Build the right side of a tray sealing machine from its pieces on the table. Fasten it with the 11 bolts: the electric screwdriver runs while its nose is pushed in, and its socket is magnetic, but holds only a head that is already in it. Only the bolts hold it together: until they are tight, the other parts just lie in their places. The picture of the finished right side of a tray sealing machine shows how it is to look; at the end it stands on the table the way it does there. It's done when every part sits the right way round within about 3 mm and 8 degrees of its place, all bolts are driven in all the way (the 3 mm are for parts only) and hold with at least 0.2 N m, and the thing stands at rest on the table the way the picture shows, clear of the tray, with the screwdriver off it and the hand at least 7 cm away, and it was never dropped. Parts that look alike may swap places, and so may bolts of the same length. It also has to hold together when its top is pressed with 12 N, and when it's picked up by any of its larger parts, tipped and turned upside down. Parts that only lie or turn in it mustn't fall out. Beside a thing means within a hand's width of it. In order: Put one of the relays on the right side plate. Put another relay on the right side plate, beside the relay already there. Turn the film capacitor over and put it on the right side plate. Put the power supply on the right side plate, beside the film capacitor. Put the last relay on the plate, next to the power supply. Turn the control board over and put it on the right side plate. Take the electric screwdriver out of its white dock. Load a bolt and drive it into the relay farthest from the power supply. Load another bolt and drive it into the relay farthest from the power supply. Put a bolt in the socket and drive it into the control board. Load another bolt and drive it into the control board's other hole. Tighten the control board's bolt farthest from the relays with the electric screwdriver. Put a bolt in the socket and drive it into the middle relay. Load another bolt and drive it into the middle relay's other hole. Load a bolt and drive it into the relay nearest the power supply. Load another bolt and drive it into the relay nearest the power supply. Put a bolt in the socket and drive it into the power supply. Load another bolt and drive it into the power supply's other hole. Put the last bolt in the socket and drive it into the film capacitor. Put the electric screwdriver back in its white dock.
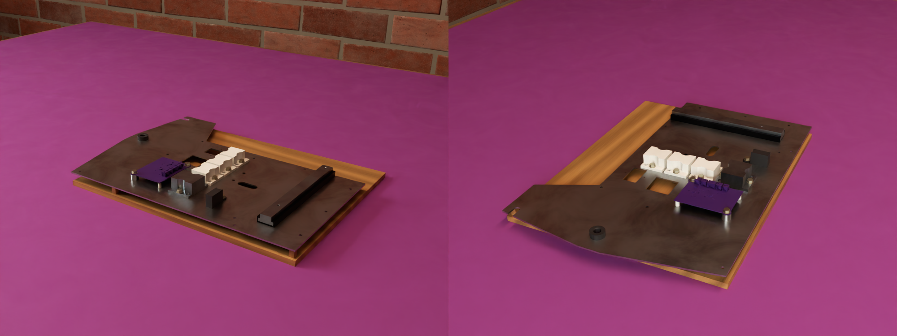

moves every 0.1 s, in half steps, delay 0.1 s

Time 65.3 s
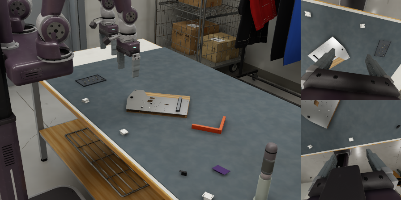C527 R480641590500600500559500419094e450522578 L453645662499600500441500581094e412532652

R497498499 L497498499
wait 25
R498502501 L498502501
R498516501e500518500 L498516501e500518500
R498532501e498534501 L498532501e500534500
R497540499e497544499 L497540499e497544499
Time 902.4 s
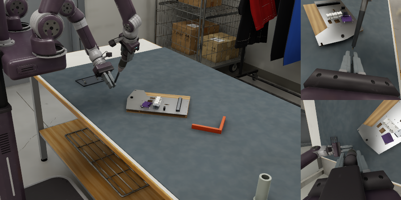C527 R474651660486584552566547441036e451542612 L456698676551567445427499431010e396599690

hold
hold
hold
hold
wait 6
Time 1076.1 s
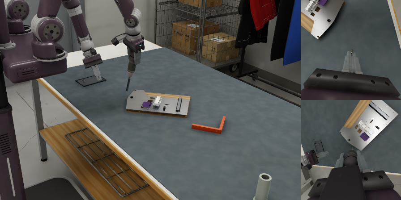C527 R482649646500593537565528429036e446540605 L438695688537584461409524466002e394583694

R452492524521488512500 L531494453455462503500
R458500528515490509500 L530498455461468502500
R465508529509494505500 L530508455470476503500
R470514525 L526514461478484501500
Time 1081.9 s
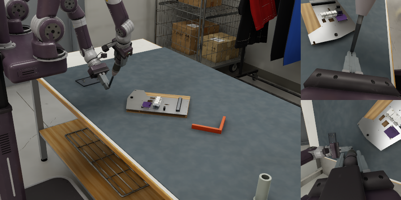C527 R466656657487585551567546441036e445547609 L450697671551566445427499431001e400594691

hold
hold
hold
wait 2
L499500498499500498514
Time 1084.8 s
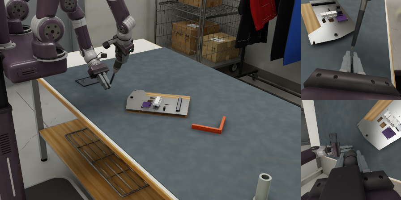C527 R468652656487585551567546442036e444544607 L450697671551566445427499431009e399594691

hold
hold
hold
hold
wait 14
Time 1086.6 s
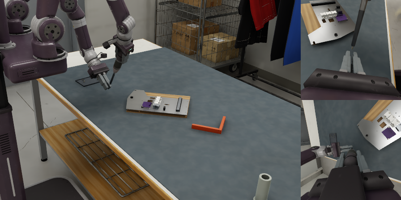C527 R468652656487585551567546442036e444544607 L450697671551566445427499431009e399594691

L498500501500500500503
hold
L497498499500500500509
L490490507
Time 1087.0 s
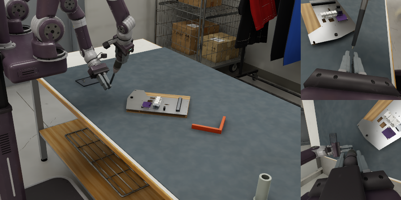C527 R468652656487585551567546442036e444544607 L450698671551566445427499431019e399595691

R499496498 L480482518502502499505
R512490497500500500500 L474480525508510494500
R527482496497500499500 L472486526518520487500
R547482498494504496500 L478492523527532483500
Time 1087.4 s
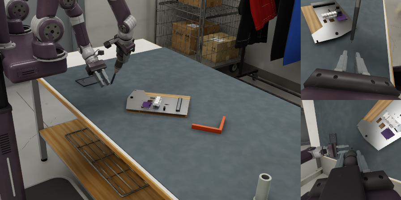C527 R470651655487585551567545442036e445544607 L446694675551567446424505435024e397591693

R566488500487508491500 L483498521533540481500
R576496503481510487500 L486500517534544478500
R579502505477514484500 L482502517534544478500
R579504505476516480500 L482500517535544480500
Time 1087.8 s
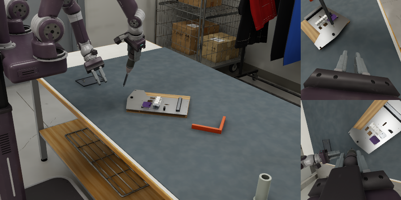C527 R485650655496591540566533433036e449543609 L442694680546572448412531464024e394589694

R579502505477514480500 L482500517533546481500e486496493
R581502504477514480500 L482500517530546480500
R579504505477514480500 L479502516531546481500
R562516507484512483500 L481502515531548481500
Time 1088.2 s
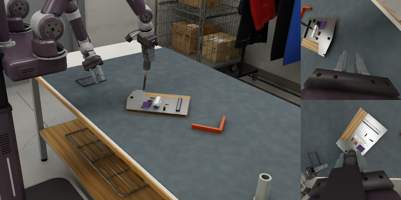C527 R505652657515597519561506421036e456547618 L437695684540578452414550511024e390588693

R540526506492508486500 L483498516529548482500e500488504
R519530502497504493500 L481500515527548483500
R504524500 L481500515527550483500
R499512498 L481500515527550483500
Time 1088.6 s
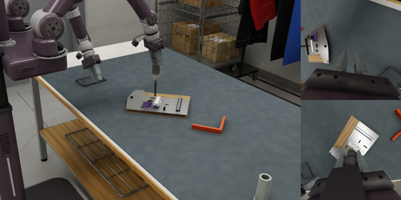C527 R511658658521597515558500419036e459553621 L434695688534583456434554552024e389586693

R497500497499500498500 L483498516526550484500e503490505
Re496508502 L483498516526552486500
L482500517525552486500e501492502
L481500515523552487500
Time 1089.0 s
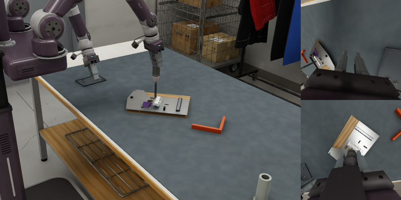C527 R511659658521597514558499419036e459554621 L430696692528588460467547582024e388584694

L484498518523554487500
L482502517521554488500
L482500517520554486500e503494507
L481500515519554489500
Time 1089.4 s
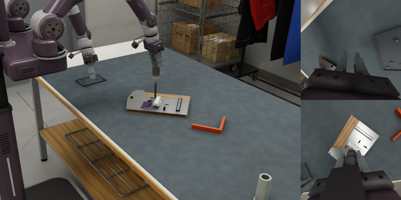C527 R511659658522597514558499419036e459553621 L427696696521591465509534594024e388583694

L481500515519554489500
L482500517517556490500
L482498517518556492500
L483498516516556492500
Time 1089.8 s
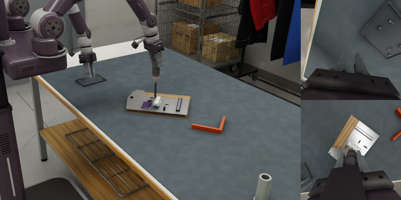C527 R511659658522597514558499419036e459553621 L423696700515594468545522587024e388582694

L483498516514556492500
L482498517514556492500e505494506
Re497508499 L482498517515558493500
L482500517513558494500
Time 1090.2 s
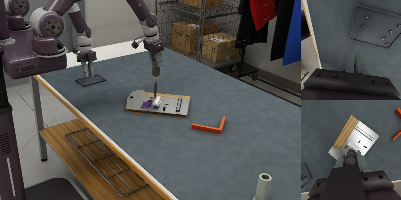C527 R511659658522597514558499419036e459553622 L420696704509596473579509561024e387581695

L481500515511558495500
L482496517509558496500
L481500515507558497500
L483502516507556497500
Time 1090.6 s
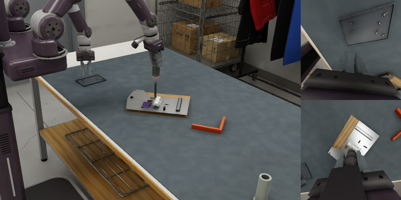C527 R511659658522597514558499419036e459554621 L415696708501598478599502515024e387582695

L483506516507552497500
L478520519506540499500
L474538521504526500500
L480536518502514499500
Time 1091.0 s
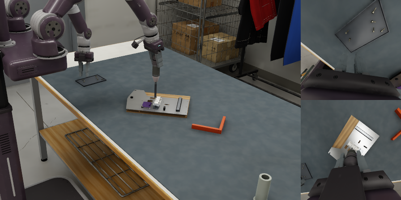C527 R511659658522597514558499419036e459554621 L412700712497598482599501485024e387584696

L486526513
L492512506
L496504500
hold
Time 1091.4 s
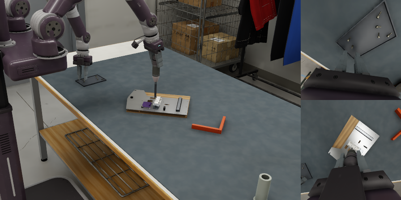C527 R511659658522597514558499419036e459554621 L409705715497598483598500482024e386589698

hold
hold
hold
hold
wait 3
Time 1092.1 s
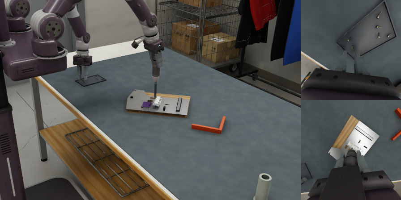C527 R511659658522597514558499419036e459554621 L409705714497598483598500482024e386589698

hold
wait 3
R497500499
R497504499
R497508497
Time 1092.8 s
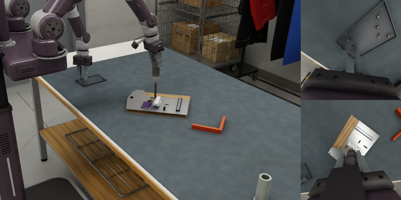C527 R511660658522597514558499419036e459554621 L409705714497598483598500482024e386589698

R497508497
R497504497
R497502497
hold
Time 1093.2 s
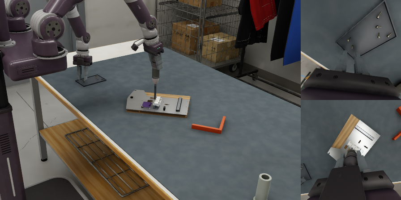C527 R511662658522597514558499419036e459556622 L409705714497598483598500482024e386589698

R497500499
hold
hold
hold
hold
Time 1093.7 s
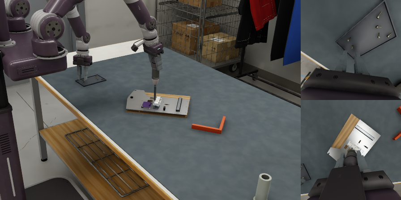C527 R511663658522597514558499419036e459556622 L409705714497598483598500482024e386589698

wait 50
R499498498
R499502498
R499506498
R498508496
R497510497
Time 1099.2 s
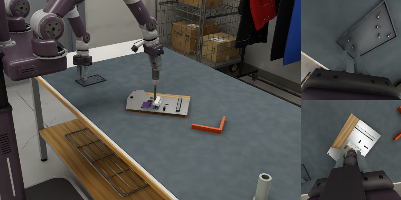C527 R511663658522597514558499419036e460557622 L409705714497598483598500482024e386589698

R497508499
L500498500
R500506500
R500506500
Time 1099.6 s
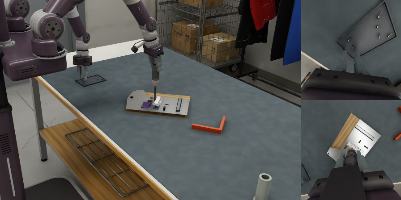C527 R511664658522597514558499419036e460557622 L409705714497598483598500482024e386589698

R499506498
R498506496
hold
R498506496
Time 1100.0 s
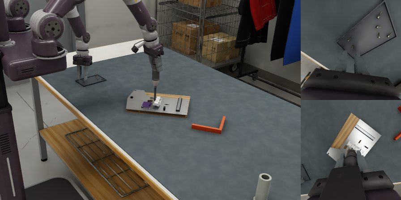C527 R511664658521597514558499419036e460558622 L409705715497598483598500482024e386589698

R497508497
hold
R497506497
R497506497
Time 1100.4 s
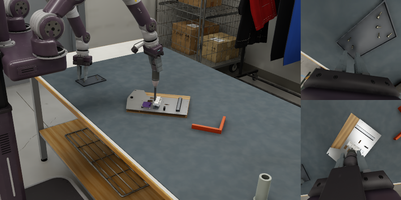C527 R511665657522597514558499419036e460558622 L409705715497598483598500482024e386589698

hold
R497508499
hold
hold
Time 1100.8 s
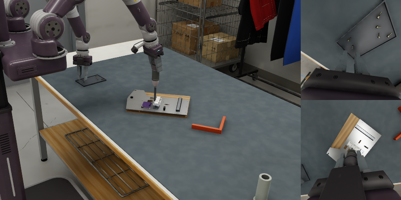C527 R511665658522597514558499419036e460558622 L409705715497598483598500482024e386589698

R499506498
hold
hold
hold
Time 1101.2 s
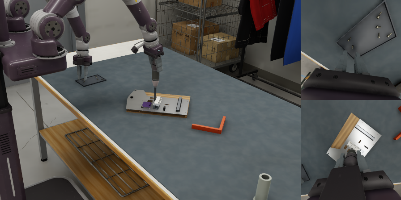C527 R511665658521597514558499419036e460558622 L409705715497598483598500482024e386589698

hold
L499500498500500500487
R497508497 L500504500
L501506502498500501500
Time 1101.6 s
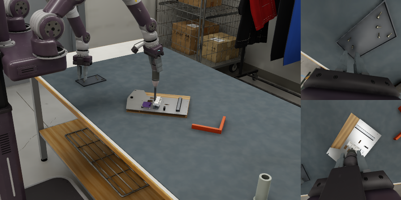C527 R511665658521597514558499419036e460558622 L409705714497598483598500482011e386589698

L502508504
L502510504500498500500
R499508498 L501510502500498500500
L500508500498498501503
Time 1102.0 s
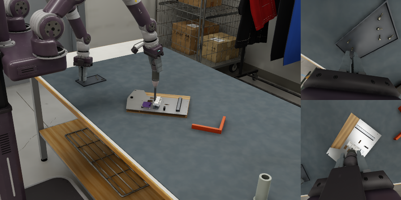C527 R511665658522597514558499419036e460558622 L410707715496598482598501482011e387592700

L499508498
L499506498500500500495
hold
hold
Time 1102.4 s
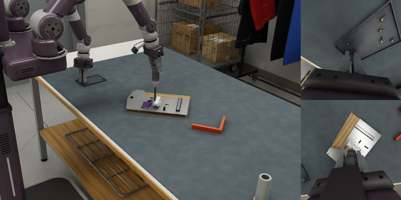C527 R511665658521597514558499419036e460558622 L410710715496598481599501483009e387594700

hold
R497508499
hold
L499500498500500500503
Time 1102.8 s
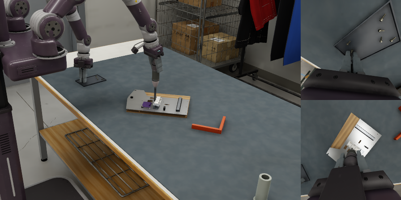C527 R511665658522597514558499419036e460558622 L410709715496598481599501483009e387594700

L499500498500500500503
R498508496 L500498500500500500495
hold
hold
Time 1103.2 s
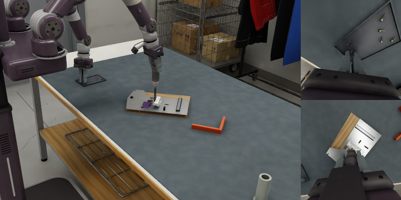C527 R511665658521597514558499419036e461558622 L410710715496598481599501483004e387594700

L500500500502500499500
L501500506505500497500
L502500510510500498500
L502500510512500497500
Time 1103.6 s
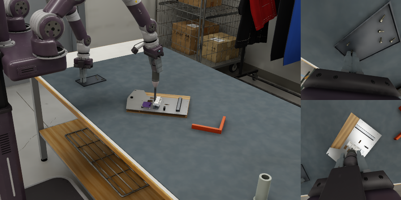C527 R511665657521597514558499419036e461558622 L410710717497599484599500483004e387593700

L502502510512500497500
L500502509513500499500
L499500507511500499500
L500502504508500498500
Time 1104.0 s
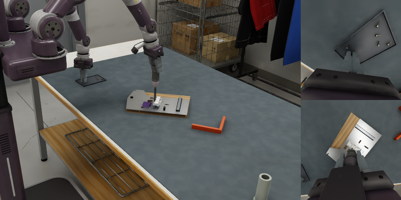C527 R511665657521597514558499419036e461558622 L410710719498600492599500483004e387593698

L500506500
L500504496
L499498498
hold
